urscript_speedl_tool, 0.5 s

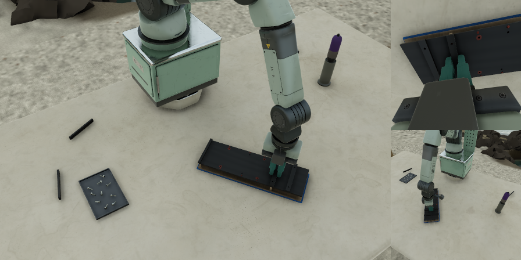R 225 859 668, -1 100 1, -92 -1 38, 11. Camera 898, -1 72 69, 100 1 0

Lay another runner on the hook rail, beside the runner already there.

speedl(in_tool([0.001, 0.000, 0.004, 0.00, 0.01, 0.00]), a=5)
rq_move(186)
